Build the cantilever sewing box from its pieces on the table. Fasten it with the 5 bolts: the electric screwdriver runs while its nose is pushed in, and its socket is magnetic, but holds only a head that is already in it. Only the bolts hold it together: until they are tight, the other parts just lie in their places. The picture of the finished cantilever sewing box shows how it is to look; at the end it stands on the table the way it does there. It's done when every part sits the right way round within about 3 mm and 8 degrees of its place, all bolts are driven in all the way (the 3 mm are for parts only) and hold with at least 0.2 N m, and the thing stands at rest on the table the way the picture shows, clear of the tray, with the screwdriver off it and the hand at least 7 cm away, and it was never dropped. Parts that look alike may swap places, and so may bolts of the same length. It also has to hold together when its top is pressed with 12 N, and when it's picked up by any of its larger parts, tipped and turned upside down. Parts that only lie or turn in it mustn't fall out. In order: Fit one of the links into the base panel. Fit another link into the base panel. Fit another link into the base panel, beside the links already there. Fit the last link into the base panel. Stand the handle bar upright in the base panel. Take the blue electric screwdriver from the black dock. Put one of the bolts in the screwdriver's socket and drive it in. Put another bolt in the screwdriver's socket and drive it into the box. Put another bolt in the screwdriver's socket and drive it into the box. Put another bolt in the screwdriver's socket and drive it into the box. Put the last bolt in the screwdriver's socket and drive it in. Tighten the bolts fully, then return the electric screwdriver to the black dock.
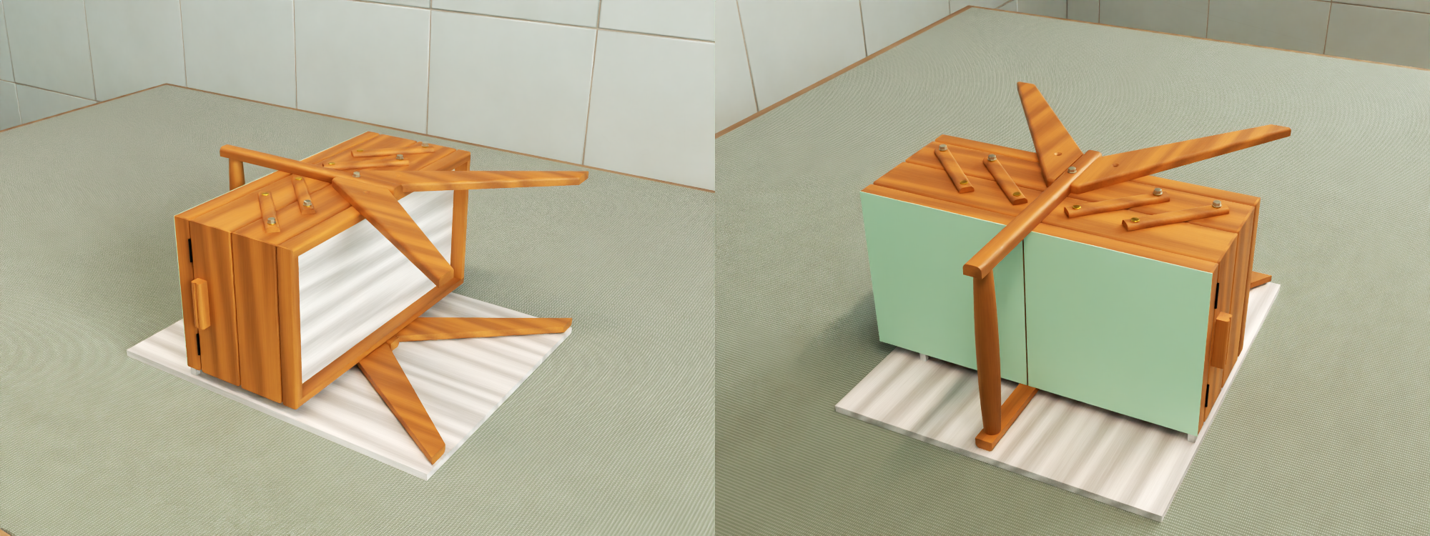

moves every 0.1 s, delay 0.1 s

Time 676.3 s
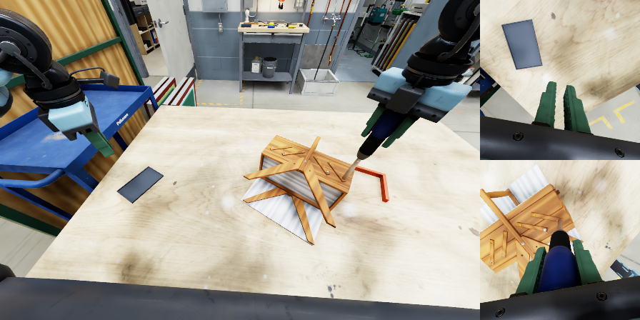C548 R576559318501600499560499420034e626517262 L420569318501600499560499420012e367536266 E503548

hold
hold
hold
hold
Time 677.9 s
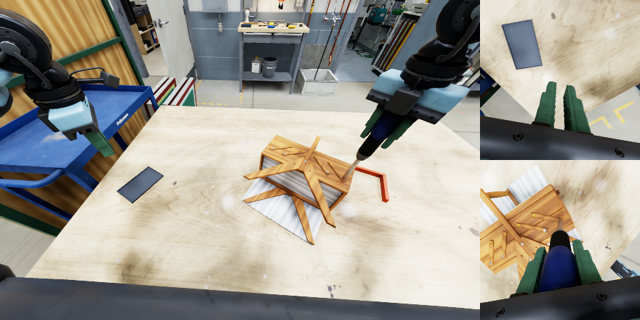C548 R576560318501600500560499420034e626517262 L420569318501600499560499420012e367536266 E503548

hold
R500505501
hold
R501505500
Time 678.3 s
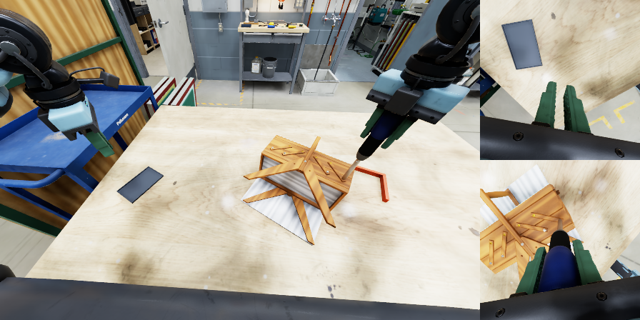C548 R576560318501600500560499420034e626517262 L420569318501600499560499420012e367536266 E503548

hold
R500505501
hold
R500506501
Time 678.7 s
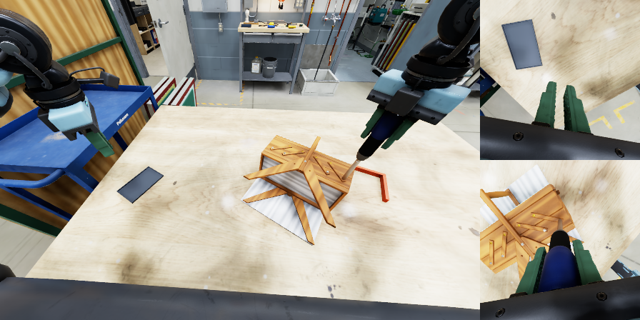C548 R576560318501600500560499420034e626517262 L420569318501600499560499420012e367536266 E503548

hold
R500507501
hold
hold
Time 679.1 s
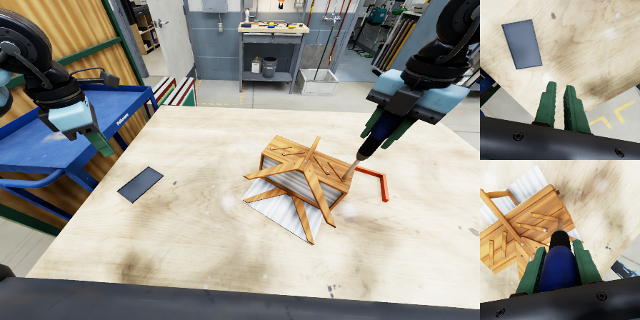C548 R576560318501600500560499420034e626517262 L420569318501600499560499420012e367536266 E503548

hold
R501507501
hold
hold
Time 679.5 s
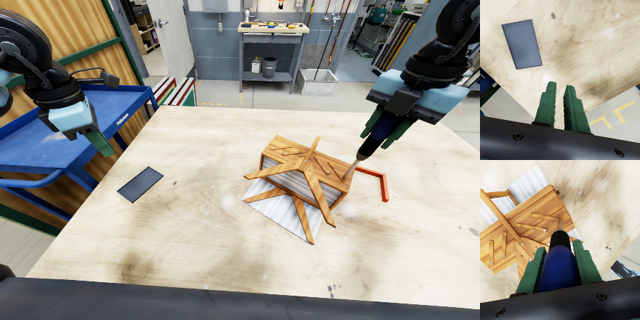C548 R576560318501600500560499420034e626517262 L420569318501600499560499420012e367536266 E503548

hold
R500507501
hold
hold
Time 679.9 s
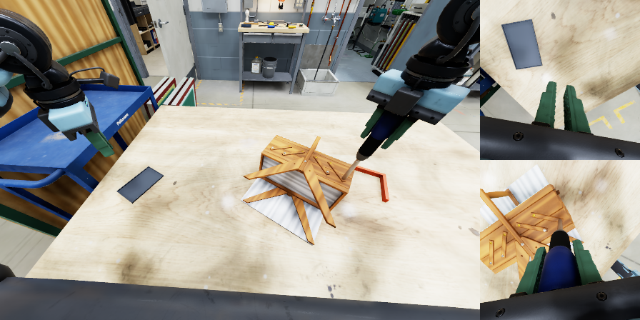C548 R576560318501600500560499420034e626517262 L420569318501600499560499420012e367536266 E503548

hold
hold
hold
hold
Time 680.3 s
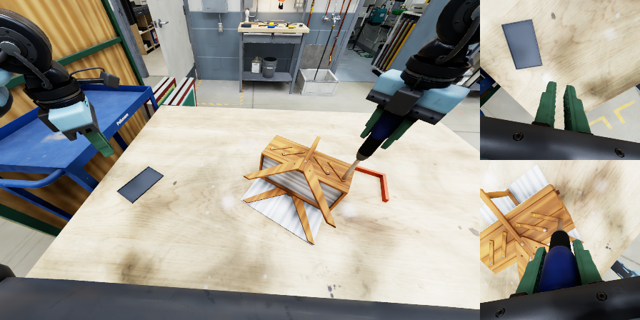C548 R576560318501600500560499420034e626517262 L420569318501600499560499420012e367536266 E503548

hold
hold
hold
hold
